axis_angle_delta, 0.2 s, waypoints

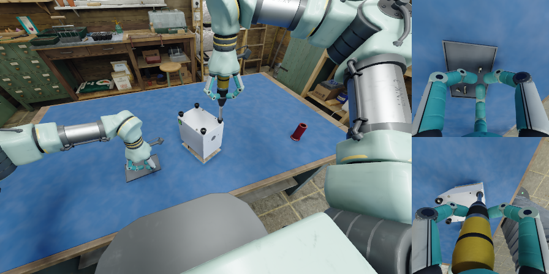R 494 -216 310, 4 -4 -100, -97 25 -5, 31, tips 0 -30 133, 21 9 132, -14 10 130. L 498 115 30, -2 4 -100, -72 -69 -2, 13, tips 0 15 133, 13 -8 133, -13 -7 133. Base. Head -19 47. Camera 99 -25 572, 65 -22 -73, -32 -95 0

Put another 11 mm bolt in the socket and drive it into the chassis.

right position: 0.0 -0.1 -1.3; rotation: 0.06 0.99 -0.13 1.0; gripper: 1.6; thumb: 0.0 1.7 -1.0; index: -2.1 -0.9 -1.4; middle: 1.4 -1.0 -1.1
left position: 0.1 0.2 -1.9; rotation: -0.61 -0.18 -0.77 3.9; gripper: 1.4; thumb: 0.0 0.0 0.0; index: 0.1 0.0 0.0; middle: 0.1 0.0 -0.1
base: 0.0 0.0 0.0
head: 0.1 0.0
